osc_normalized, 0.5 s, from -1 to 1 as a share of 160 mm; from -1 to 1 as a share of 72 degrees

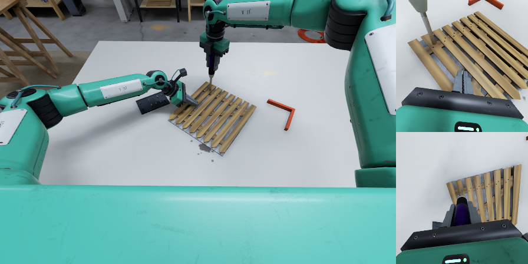R 727 -56 168, 1 0 -100, -64 -77 0, 30. L 628 24 36, 7 -71 -70, -100 -9 0, 2. Base. Camera 122 2 601, 52 0 -85, 1 -100 0

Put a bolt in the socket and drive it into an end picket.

[-0.005, -0.005, -0.003, 0.000, 0.000, 0.000, 1.00, 0.000, 0.000, 0.000, 0.000, 0.000, 0.000, 1.00, 0.000, 0.000, 0.000]
